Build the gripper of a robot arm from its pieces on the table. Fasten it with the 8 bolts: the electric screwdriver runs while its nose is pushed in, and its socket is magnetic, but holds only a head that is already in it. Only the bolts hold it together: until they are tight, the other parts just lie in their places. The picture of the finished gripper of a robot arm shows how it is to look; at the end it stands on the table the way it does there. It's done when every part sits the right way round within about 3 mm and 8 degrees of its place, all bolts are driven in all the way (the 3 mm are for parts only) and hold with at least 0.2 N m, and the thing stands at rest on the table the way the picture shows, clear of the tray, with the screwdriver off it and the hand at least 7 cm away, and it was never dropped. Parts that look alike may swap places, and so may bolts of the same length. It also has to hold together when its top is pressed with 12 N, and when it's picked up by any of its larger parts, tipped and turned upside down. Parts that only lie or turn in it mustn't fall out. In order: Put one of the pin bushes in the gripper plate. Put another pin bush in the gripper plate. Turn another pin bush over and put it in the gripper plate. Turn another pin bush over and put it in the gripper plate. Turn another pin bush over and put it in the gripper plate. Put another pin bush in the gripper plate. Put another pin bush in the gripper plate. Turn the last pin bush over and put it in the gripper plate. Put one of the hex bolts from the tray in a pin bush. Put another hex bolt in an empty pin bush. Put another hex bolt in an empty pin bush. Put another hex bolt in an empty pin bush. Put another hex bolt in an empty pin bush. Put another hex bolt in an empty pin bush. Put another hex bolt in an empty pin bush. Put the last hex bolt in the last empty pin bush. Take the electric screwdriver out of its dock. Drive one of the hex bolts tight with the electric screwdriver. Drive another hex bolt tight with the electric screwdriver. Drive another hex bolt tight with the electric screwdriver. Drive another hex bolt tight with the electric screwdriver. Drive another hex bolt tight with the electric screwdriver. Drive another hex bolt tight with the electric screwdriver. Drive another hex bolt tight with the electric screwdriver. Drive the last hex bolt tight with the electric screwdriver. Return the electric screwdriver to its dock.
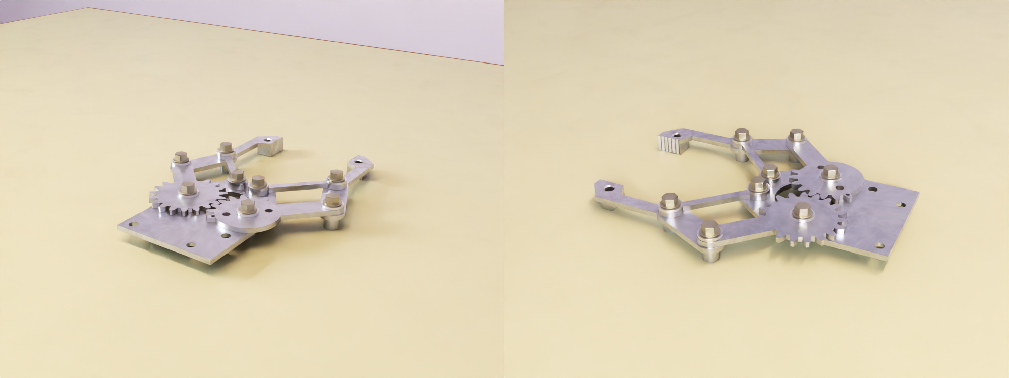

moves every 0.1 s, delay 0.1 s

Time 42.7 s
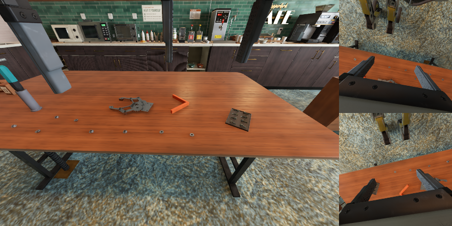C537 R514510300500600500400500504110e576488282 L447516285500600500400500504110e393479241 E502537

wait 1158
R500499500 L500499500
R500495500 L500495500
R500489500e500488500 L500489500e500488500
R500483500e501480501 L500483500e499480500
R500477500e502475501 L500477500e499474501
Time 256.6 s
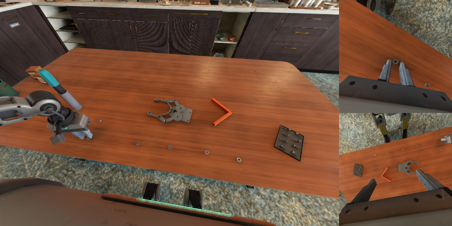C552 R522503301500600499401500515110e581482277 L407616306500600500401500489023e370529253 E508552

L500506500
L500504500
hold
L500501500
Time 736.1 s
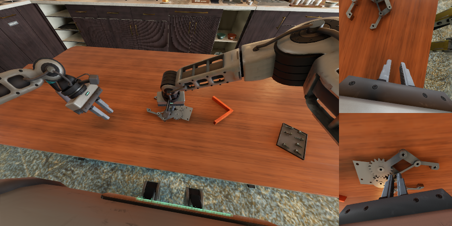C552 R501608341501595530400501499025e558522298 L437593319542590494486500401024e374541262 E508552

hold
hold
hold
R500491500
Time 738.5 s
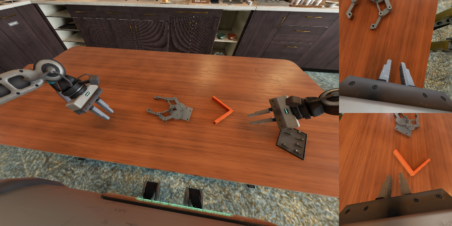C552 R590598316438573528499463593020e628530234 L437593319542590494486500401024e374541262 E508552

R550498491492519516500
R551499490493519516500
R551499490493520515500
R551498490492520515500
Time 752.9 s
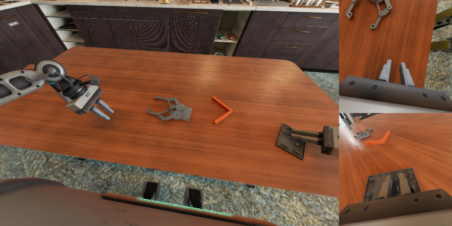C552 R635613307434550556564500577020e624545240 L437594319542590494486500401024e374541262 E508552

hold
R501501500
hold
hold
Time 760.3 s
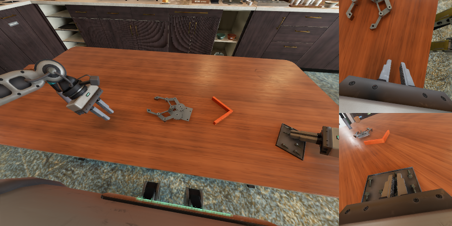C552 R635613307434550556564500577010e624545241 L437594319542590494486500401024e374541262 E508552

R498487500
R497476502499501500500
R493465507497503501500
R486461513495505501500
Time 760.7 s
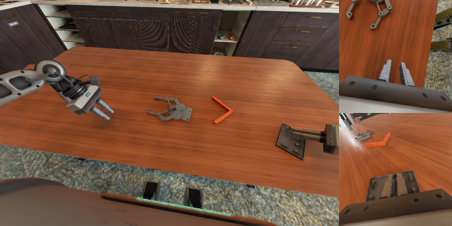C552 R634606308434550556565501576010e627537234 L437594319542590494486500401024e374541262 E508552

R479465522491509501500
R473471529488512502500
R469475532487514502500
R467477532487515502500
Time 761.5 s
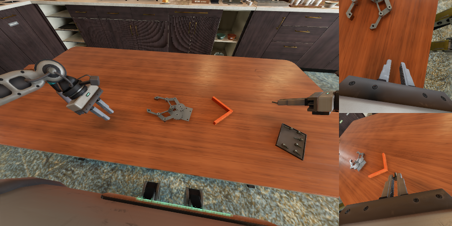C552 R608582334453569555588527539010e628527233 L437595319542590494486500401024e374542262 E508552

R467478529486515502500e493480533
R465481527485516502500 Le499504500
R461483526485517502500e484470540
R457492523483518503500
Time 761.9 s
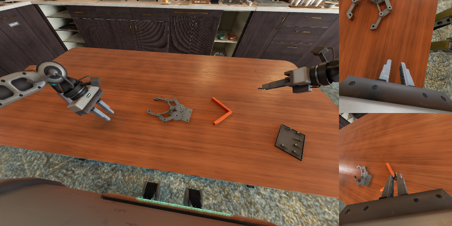C552 R592572346463580548593536511010e623517249 L437594319542590494486500401024e374542262 E508552

R454490521484518503500
R453499516483518502500
R452502512484518502500
R451506508484518502500e464483537
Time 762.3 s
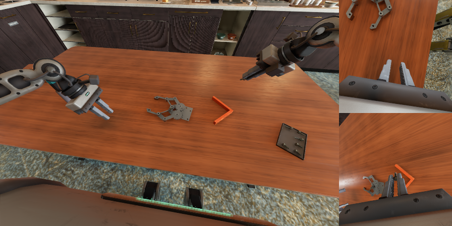C552 R575570353471588538591538481010e611507267 L437593319542591494486500401024e374542262 E508552

R450511504484517503500
R450513502484517503500
R450516498485516502500
R450518494486515502500
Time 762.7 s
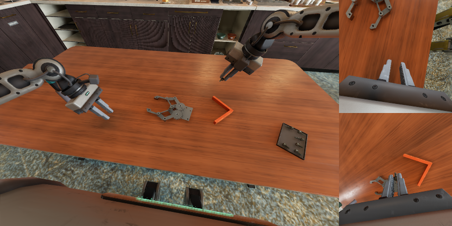C552 R550576355476595520579531447010e595503282 L437593319542590494486500401024e374541262 E508552

R451519493486515502500
R452520493486515502500
R451520493486515502500
R451520492486515502500
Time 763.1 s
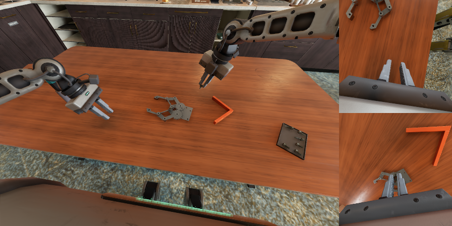C552 R529584352476597505564519425010e578507292 L437593319542591494486500401024e374541262 E508552

R451519493486515502500e458516515
R453520493487514502500
R459522493489512502500
R469524494491510502500
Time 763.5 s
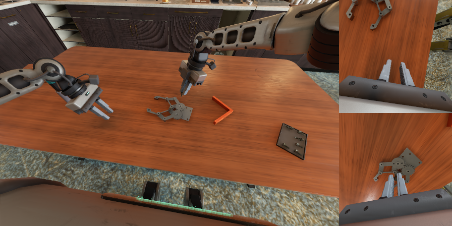C552 R511592349474596492548506412010e561516297 L437593319542591494486500401024e374542262 E508552

R482523497495506501500
R492519499
R498513500500501500500
R500509500
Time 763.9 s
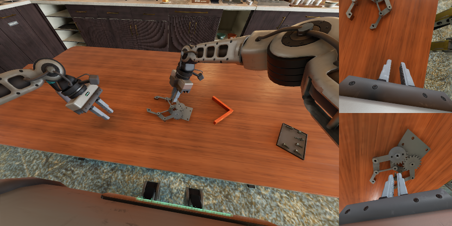C552 R503601348472595488541500409010e556523298 L437593319542590494486500401024e374542262 E508552

R500506500
R500504500
hold
hold
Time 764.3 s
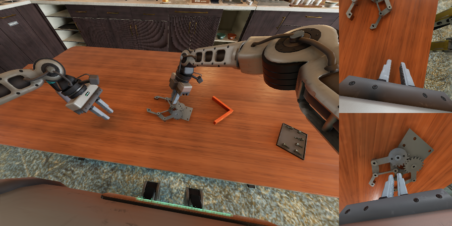C552 R503604348472595488540500409010e556524298 L437593319542590494486500401024e374542262 E508552

hold
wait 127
R501502500
R502504500
R502504500500500499500
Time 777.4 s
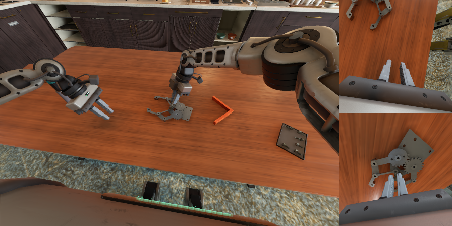C552 R504604348472595488541500409010e556525298 L437593319542590494486500401024e374542262 E508552

R500503500
hold
R499501499
R499501499
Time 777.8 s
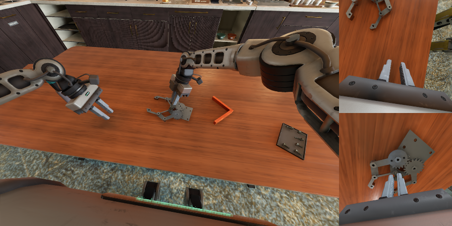C552 R504605348473595488541500409010e555525298 L437593319542590494486500401024e374542262 E508552

hold
R500502500
R501502500
hold
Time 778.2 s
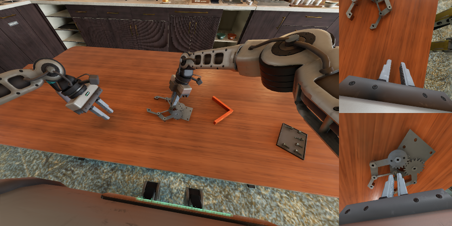C552 R504606348473595488541500409010e555526298 L437593319542590494486500401024e374542262 E508552

hold
R500500500
hold
hold
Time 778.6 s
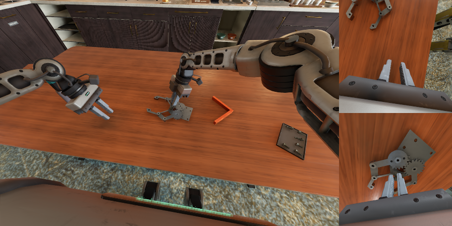C552 R504606348473595488541500409010e555526298 L437593319542590494486500401024e374542262 E508552

hold
hold
hold
hold
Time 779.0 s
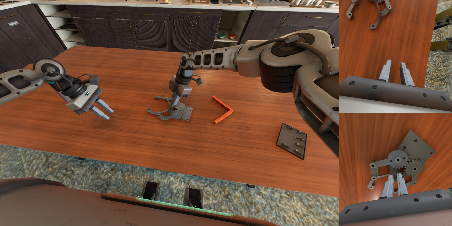C552 R504606348473595488541500409010e555526298 L437593319542590494486500401024e374542262 E508552

hold
hold
hold
hold
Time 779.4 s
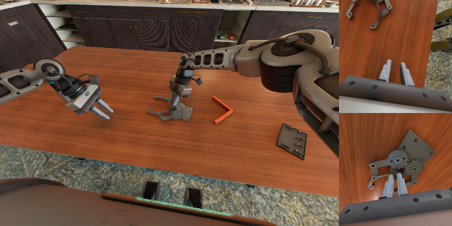C552 R504606348473595488541500409010e555526298 L437593319542590494486500401024e374542262 E508552

hold
hold
hold
hold
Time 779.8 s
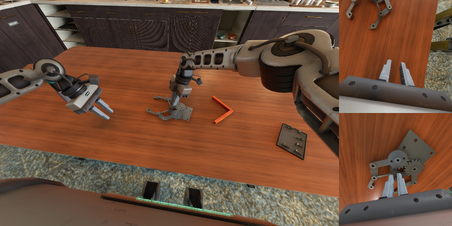C552 R504606348473595488541500409010e555526298 L437593319542590494486500401024e374542262 E508552

hold
hold
hold
hold
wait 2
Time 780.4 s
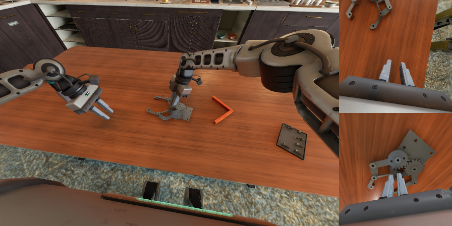C552 R504606348472595488541500409010e555526298 L437593319542590494486500401024e374542262 E508552

hold
hold
hold
hold
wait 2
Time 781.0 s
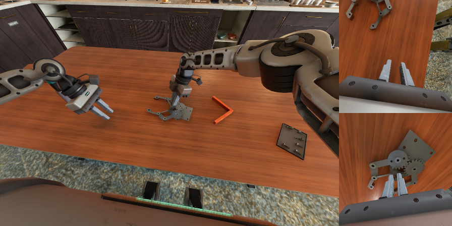C552 R504606348472595488541500409010e555526298 L437593319542590494486500401024e374542262 E508552

hold
hold
hold
hold
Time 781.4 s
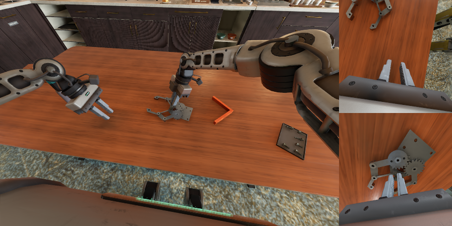C552 R504606348472595488541500409010e555526298 L437593319542590494486500401024e374542262 E508552

hold
hold
hold
hold
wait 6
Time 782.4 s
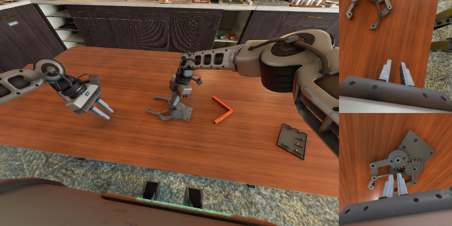C552 R504606348472595488541500409010e555526298 L437593319542590494486500401024e374542262 E508552

hold
hold
hold
hold
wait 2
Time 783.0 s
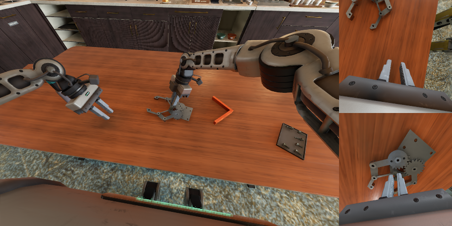C552 R504606348472595488541500409010e555526298 L437593319542590494486500401024e374542262 E508552

hold
hold
hold
hold
hold
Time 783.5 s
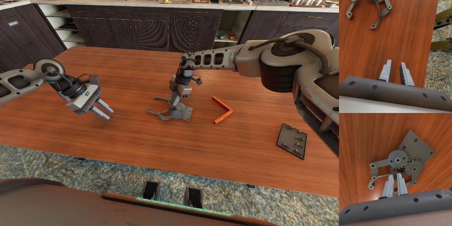C552 R504606348472595488541500409010e555526298 L437593319542590494486500401024e374542262 E508552

hold
hold
hold
hold
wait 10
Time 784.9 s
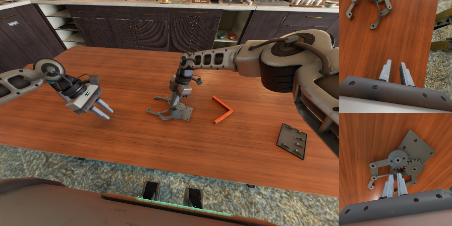C552 R504606348472595488541500409010e555526298 L437593319542590494486500401024e374542262 E508552

hold
hold
hold
hold
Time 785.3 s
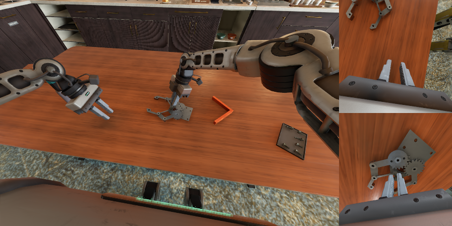C552 R504606348473595488541500409010e555526298 L437593319542590494486500401024e374542262 E508552

hold
hold
hold
hold
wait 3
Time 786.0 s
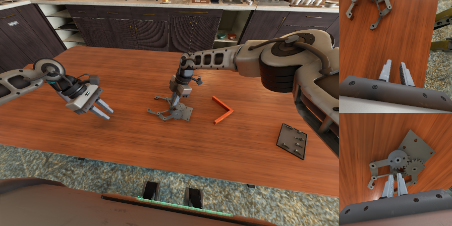C552 R504606348472595488541500409010e555526298 L437593319542590494486500401024e374542262 E508552

hold
hold
hold
hold
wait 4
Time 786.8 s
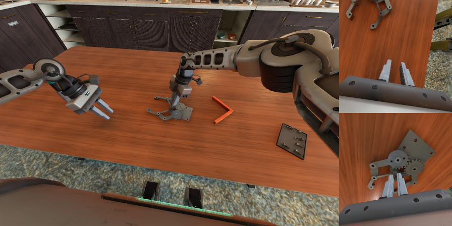C552 R504606348472595488541500409010e555526298 L437593319542590494486500401024e374542262 E508552

hold
hold
hold
hold
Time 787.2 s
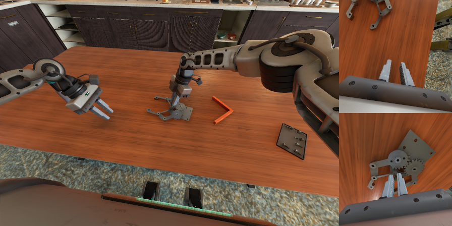C552 R504606348472595488541500409010e555526298 L437593319542590494486500401024e374542262 E508552

hold
hold
hold
hold
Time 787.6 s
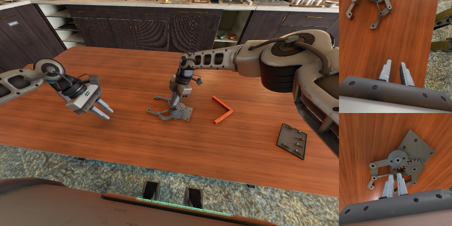C552 R504606348472595488541500409010e555526298 L437593319542590494486500401024e374542262 E508552

hold
hold
hold
hold
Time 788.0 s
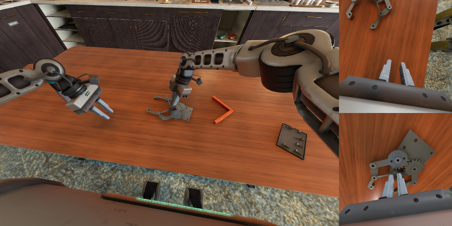C552 R504606348472595488541500409010e555526298 L437593319542590494486500401024e374542262 E508552

hold
hold
hold
hold
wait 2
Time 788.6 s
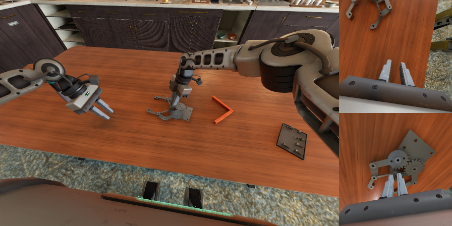C552 R504606348473595488541500409010e555526298 L437593319542590494486500401024e374542262 E508552

hold
hold
hold
hold
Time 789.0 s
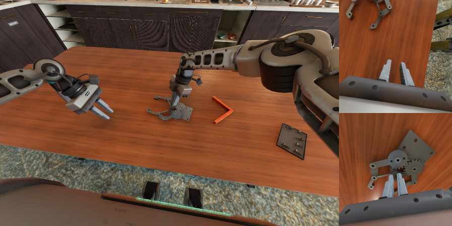C552 R504606348472595488541500409010e555526298 L437593319542590494486500401024e374542262 E508552

hold
hold
hold
hold
hold
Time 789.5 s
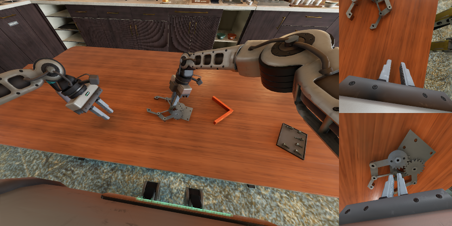C552 R504606348472595488541500409010e555526298 L437593319542590494486500401024e374542262 E508552

hold
hold
hold
hold
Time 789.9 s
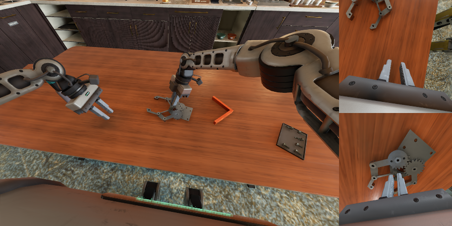C552 R504606348472595488541500409010e555526298 L437593319542590494486500401024e374542262 E508552

hold
hold
hold
hold
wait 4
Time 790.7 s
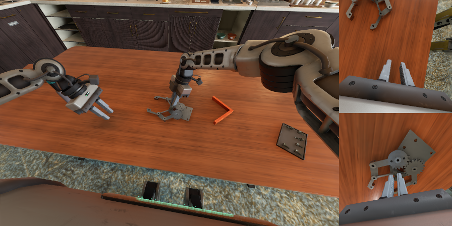C552 R504606348473595488541500409010e555526298 L437593319542590494486500401024e374542262 E508552

hold
hold
hold
hold
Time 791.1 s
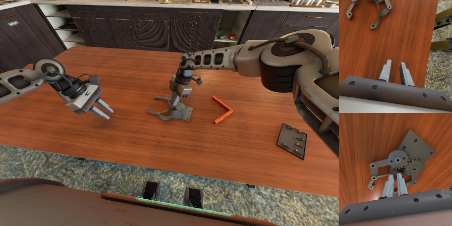C552 R504606348473595488541500409010e555526298 L437593319542590494486500401024e374542262 E508552

hold
hold
hold
hold
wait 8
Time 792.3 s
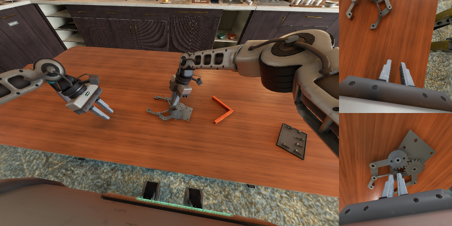C552 R504606348472595488541500409010e555526298 L437593319542590494486500401024e374542262 E508552

hold
hold
hold
hold
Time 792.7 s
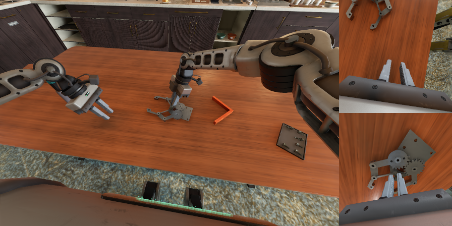C552 R504606348472595488541500409010e555526298 L437593319542590494486500401024e374542262 E508552

hold
hold
hold
hold
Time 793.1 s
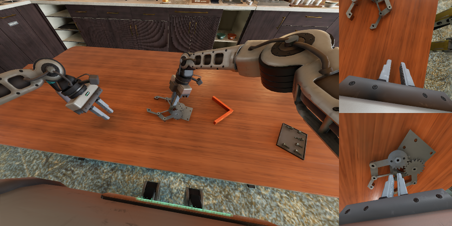C552 R504606348473595488541500409010e555526298 L437593319542590494486500401024e374542262 E508552

hold
hold
hold
hold
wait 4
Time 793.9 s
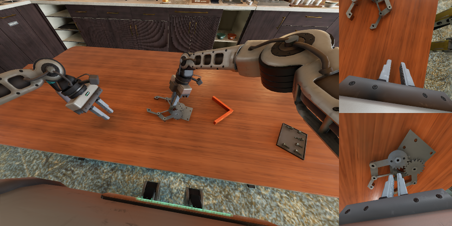C552 R504606348473595488541500409010e555526298 L437593319542590494486500401024e374542262 E508552

hold
hold
hold
hold
hold
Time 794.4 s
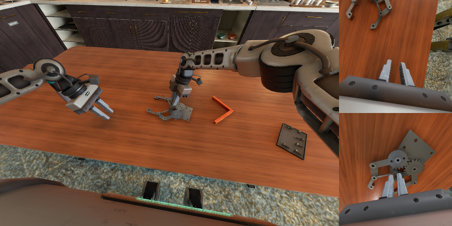C552 R504606348472595488541500409010e555526298 L437593319542590494486500401024e374542262 E508552

hold
hold
hold
hold
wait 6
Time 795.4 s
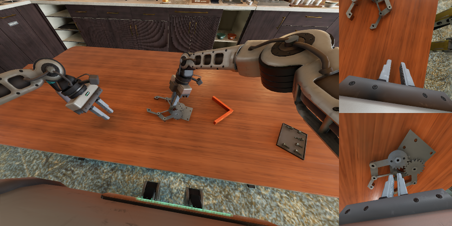C552 R504606348472595488541500409010e555526298 L437593319542590494486500401024e374542262 E508552

hold
hold
hold
hold
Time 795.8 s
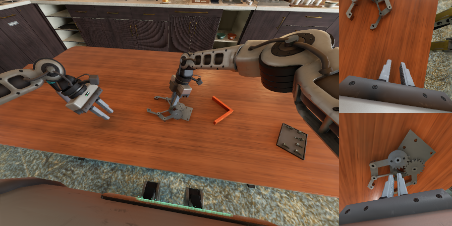C552 R504606348472595488541500409010e555526298 L437593319542590494486500401024e374542262 E508552

hold
hold
hold
hold
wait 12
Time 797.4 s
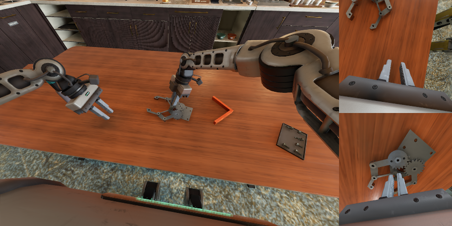C552 R504606348472595488541500409010e555526298 L437593319542590494486500401024e374542262 E508552

hold
hold
hold
hold
